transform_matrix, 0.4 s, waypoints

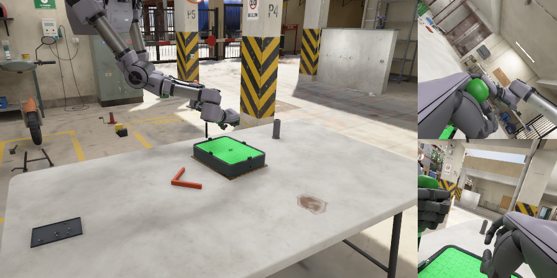R 561 -17 182, 0 55 -83, 64 64 43, 1, tips 15 35 108, 22 58 109, 5 44 74, -11 40 66, -27 38 60. L 438 3 252, -18 -98 2, -98 18 -2, 0, tips 15 -22 123, 19 -29 115, 5 -43 76, -11 -39 75, -27 -36 73. Base. Camera 673 -1357 641, -14 92 -37, 99 15 -1
right matrix: -0.772 0.636 0.004 0.561 0.531 0.642 0.553 -0.017 0.349 0.429 -0.833 0.182; gripper: 0.001; thumb: 0.015 0.035 0.108; index: 0.022 0.058 0.109; middle: 0.005 0.044 0.074; ring: -0.011 0.040 0.066; little: -0.027 0.038 0.060
left matrix: -0.018 -0.983 -0.182 0.438 0.021 0.181 -0.983 0.003 1.000 -0.021 0.017 0.252; gripper: 0.000; thumb: 0.015 -0.022 0.123; index: 0.019 -0.029 0.115; middle: 0.005 -0.043 0.076; ring: -0.011 -0.039 0.075; little: -0.027 -0.036 0.073
base: 0.000 0.000 0.000

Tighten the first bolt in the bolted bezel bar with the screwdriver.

right matrix: -0.772 0.635 0.004 0.560 0.531 0.642 0.553 -0.017 0.349 0.429 -0.833 0.171; index: 0.021 0.058 0.109; ring: -0.012 0.040 0.065
left matrix: -0.019 -0.983 -0.182 0.438 0.015 0.181 -0.983 0.003 1.000 -0.021 0.011 0.241; thumb: 0.019 -0.040 0.119; index: 0.018 -0.013 0.102; middle: 0.005 -0.042 0.073; ring: -0.011 -0.041 0.066; little: -0.027 -0.037 0.059
